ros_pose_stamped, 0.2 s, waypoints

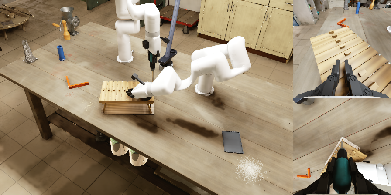R 314 84 294, -4 1 -100, 41 91 -1, 31. L 485 53 140, 5 -87 -49, -100 -6 0, 12. Camera 1419 793 1126, -63 -42 -65, -56 83 0
right_pose: {position: {x: 0.3141, y: 0.0845, z: 0.2935}, orientation: {x: -0.211, y: -0.977, z: -0.001, w: 0.018}}
right_gripper: {position: 0.0312}
left_pose: {position: {x: 0.4855, y: 0.0526, z: 0.1401}, orientation: {x: 0.629, y: -0.591, z: 0.368, w: 0.346}}
left_gripper: {position: 0.0119}

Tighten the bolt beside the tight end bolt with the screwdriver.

right_pose: {position: {x: 0.3131, y: 0.0827, z: 0.2852}, orientation: {x: -0.211, y: -0.977, z: 0.004, w: 0.020}}
right_gripper: {position: 0.0003}
left_pose: {position: {x: 0.4846, y: 0.0535, z: 0.1353}, orientation: {x: 0.632, y: -0.591, z: 0.364, w: 0.345}}
left_gripper: {position: 0.0121}
